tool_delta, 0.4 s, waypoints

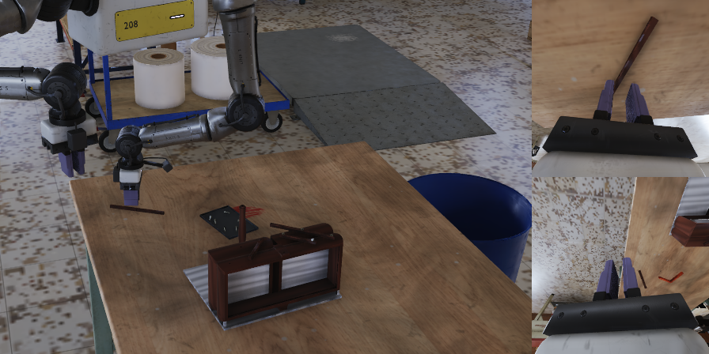R -367 755 1469, 0 100 0, 81 0 58, 12. L -349 1135 2022, -2 100 -4, 5 -4 -100, 22. Base. Camera 1174, 1 46 89, 100 -2 0

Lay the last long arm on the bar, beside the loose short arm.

R500500500 L499497520505503530500 B500500500
